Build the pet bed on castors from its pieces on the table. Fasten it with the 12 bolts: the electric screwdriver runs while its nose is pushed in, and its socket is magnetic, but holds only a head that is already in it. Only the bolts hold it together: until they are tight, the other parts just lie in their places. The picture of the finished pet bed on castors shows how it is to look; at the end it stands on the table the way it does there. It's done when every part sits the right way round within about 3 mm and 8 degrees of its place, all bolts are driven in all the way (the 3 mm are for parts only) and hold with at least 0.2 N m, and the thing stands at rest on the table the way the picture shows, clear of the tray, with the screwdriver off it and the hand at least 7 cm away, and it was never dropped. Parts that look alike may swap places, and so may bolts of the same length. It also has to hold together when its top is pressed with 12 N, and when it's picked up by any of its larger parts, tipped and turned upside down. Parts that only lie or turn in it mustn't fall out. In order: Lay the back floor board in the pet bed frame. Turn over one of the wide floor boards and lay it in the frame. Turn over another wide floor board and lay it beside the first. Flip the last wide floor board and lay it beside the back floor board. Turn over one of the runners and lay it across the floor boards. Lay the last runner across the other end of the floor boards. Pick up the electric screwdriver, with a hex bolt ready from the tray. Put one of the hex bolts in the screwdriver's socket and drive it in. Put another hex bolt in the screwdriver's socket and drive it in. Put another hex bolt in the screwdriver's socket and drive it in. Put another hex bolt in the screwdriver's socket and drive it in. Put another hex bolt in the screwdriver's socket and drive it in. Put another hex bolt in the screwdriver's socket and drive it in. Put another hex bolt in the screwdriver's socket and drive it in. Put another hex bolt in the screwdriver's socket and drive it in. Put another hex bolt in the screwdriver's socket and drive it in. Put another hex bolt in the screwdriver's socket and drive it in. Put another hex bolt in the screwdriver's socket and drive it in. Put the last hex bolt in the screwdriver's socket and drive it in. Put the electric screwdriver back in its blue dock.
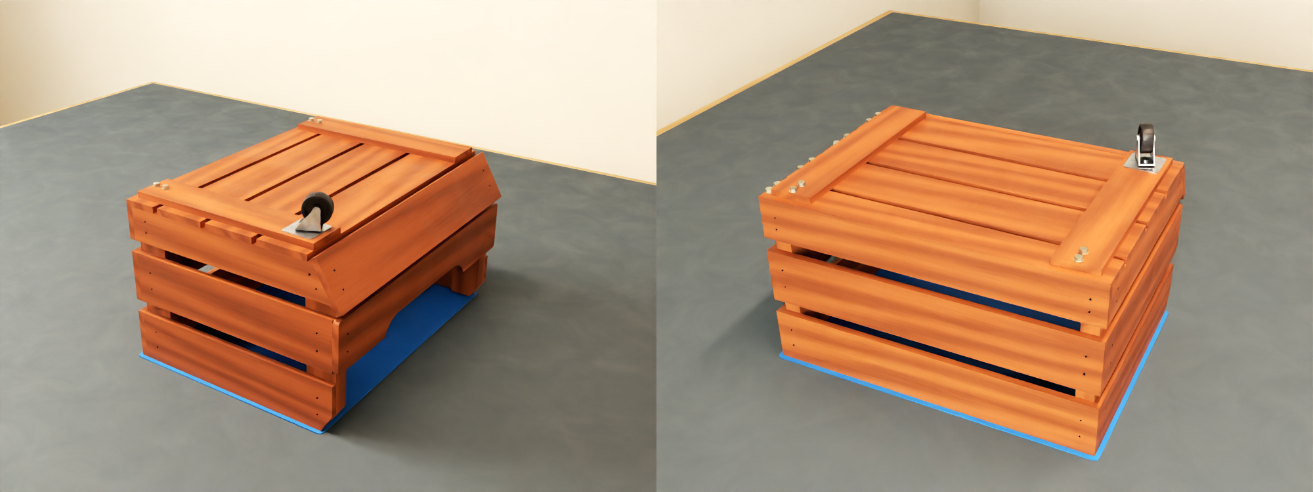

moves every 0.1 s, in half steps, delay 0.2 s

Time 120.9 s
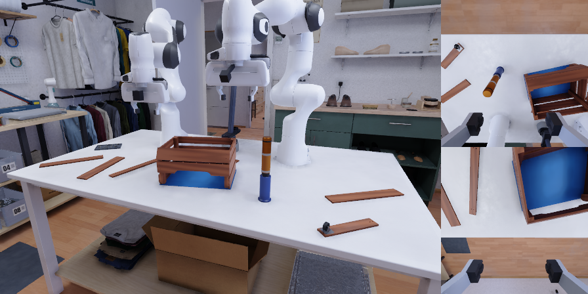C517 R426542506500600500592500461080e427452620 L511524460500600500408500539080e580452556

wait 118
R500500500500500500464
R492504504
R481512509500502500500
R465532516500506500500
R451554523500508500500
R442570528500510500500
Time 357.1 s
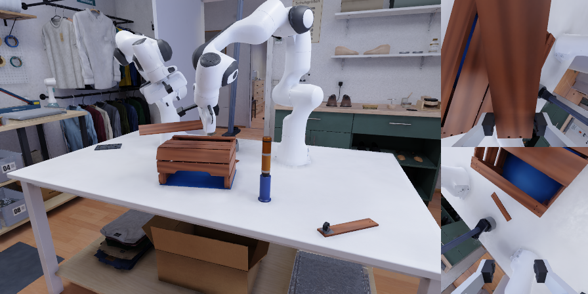C517 R439539557532594513415534460050e371473659 L484556513492588546479453586048e572453555

R422514507478472535500 L563542544456538497500
R450516503485482523500 L563544544458536501500
R476514501493492512500 L550542535468530502500
R492506500 L532532524480520501500
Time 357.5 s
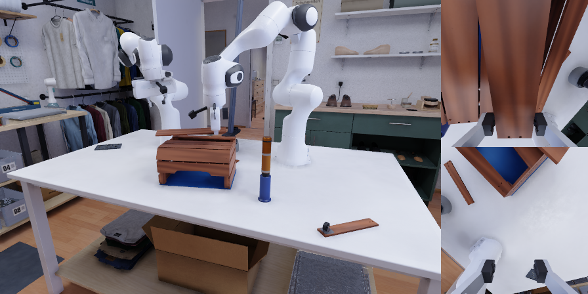C517 R422542560503600502421504439050e373476668 L497565521504599515505485599048e583451566

R498500500 L517520511492508500500
hold
L502502502500500500500
hold
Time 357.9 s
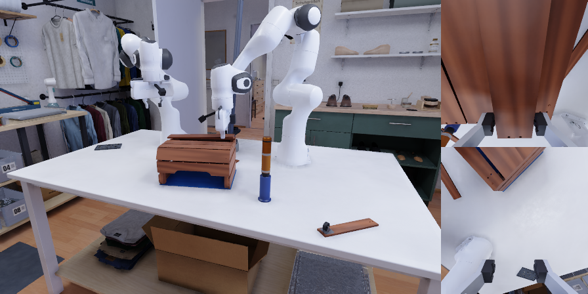C517 R420543560500600500422500437050e373476669 L503571525504600501517498599048e585451569

hold
hold
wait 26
L500506498
L500514498498502500500
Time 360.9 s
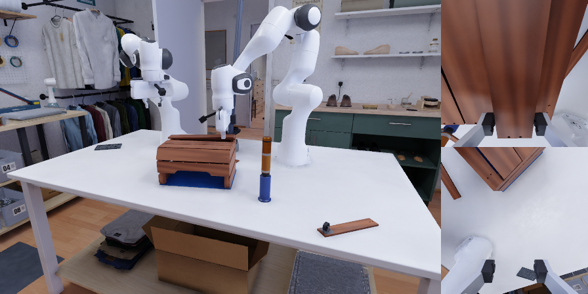C517 R420543560500600500422500437050e373476669 L503571525504600501517498599048e585451569

L500516498
L500512500
L500508500
L502506500
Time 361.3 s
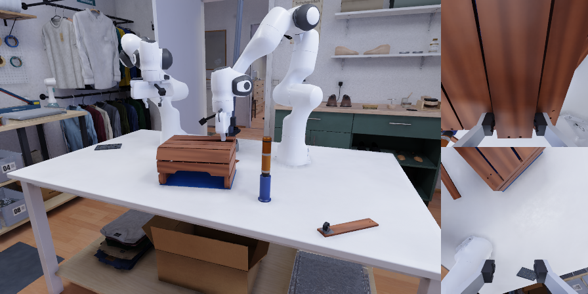C517 R420543560500600500422500437050e373476669 L503574525504600500518499598048e583451568

L502504500
hold
hold
hold
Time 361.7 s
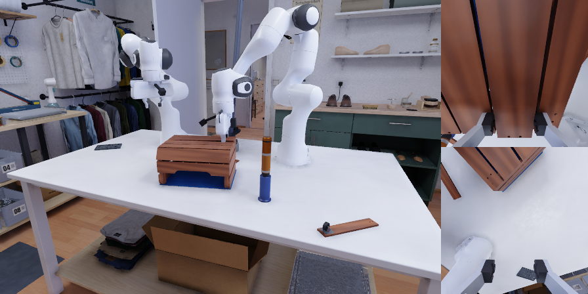C517 R420543560500600500422500437050e373476669 L503575525504600500518499598048e583451567

hold
hold
L500500500500500498500
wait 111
L500500500500500500514
L500500500500500500506
hold
hold
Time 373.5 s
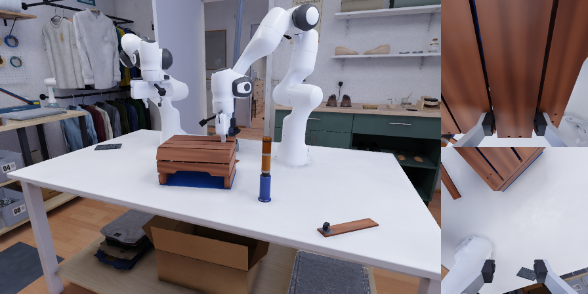C517 R420543560500600500422500437050e373476669 L503575525504600500518499598055e582451567

R500498500
R506488502498506502500
R512474505496514504500
R527460508495530510500 L500494500
